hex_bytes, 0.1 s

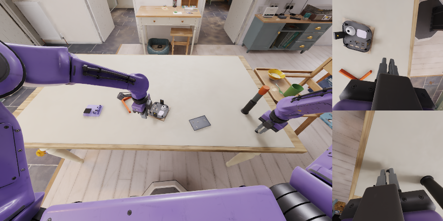R 529 609 313, 0 100 0, -54 0 84, 12. L -110 514 350, 0 100 0, -29 0 -96, 9. Base. Camera 652, 0 80 59, 100 0 0

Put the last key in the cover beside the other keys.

7F880C81A818810800DF4800800800800800800E58800800800
